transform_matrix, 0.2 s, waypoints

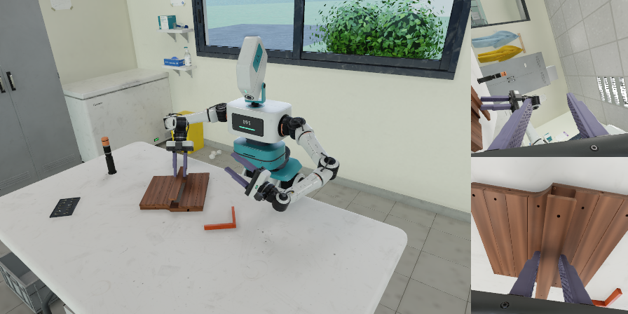R 505 -155 82, 41 28 -87, -60 80 -2, 35. L 522 198 254, 1 -92 40, -14 39 91, 66. Base. Camera 1458 993 875, -69 -57 -44, -62 78 -4
right matrix: -0.683 -0.602 0.413 0.505 -0.531 0.798 0.285 -0.155 -0.501 -0.025 -0.865 0.082; gripper: 0.035
left matrix: 0.991 -0.137 0.012 0.522 0.065 0.394 -0.917 0.198 0.121 0.909 0.399 0.254; gripper: 0.066
base: 0.000 0.000 0.000

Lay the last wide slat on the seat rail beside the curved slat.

right matrix: -0.652 -0.604 0.459 0.504 -0.576 0.788 0.220 -0.153 -0.494 -0.121 -0.861 0.056; gripper: 0.020
left matrix: 0.990 -0.138 0.014 0.521 0.068 0.393 -0.917 0.198 0.121 0.909 0.399 0.255
